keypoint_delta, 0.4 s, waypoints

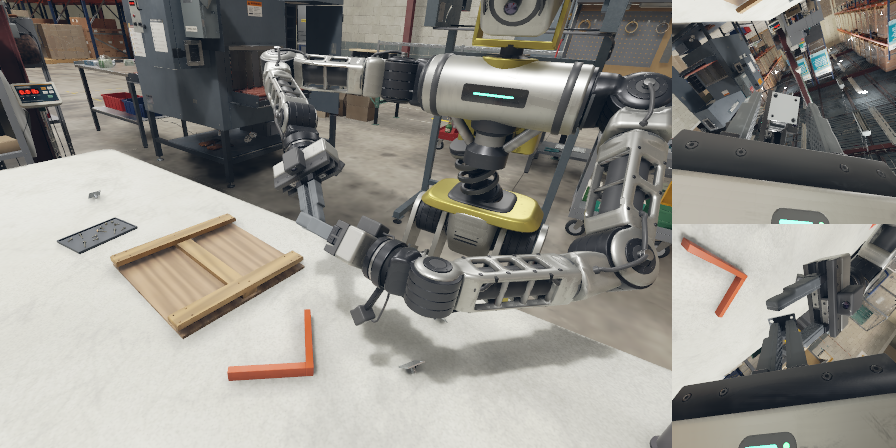R -24 266 499, 20 57 -80, 81 -56 -19, 7. L -19 273 485, -72 1 70, -55 -61 -57, 53. Base. Camera 481, 2 48 88, 100 -4 0

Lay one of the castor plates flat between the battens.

R498500502504498501494505503 L527500475 B500500500
